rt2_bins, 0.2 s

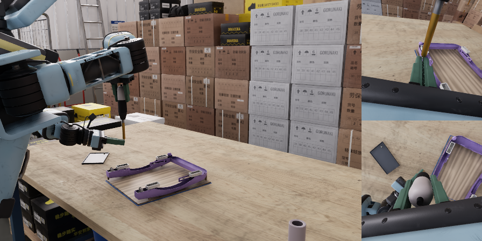R 543 73 303, 18 9 -98, 45 -89 0, 35. L 529 77 123, 84 -49 -24, -50 -87 1, 2. Base. Camera -234 -1089 514, 67 71 -22, 72 -69 -2

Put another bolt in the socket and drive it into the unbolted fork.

0 126 128 128 128 128 128 255 127 128 128 128 127 128 254 128 128 128
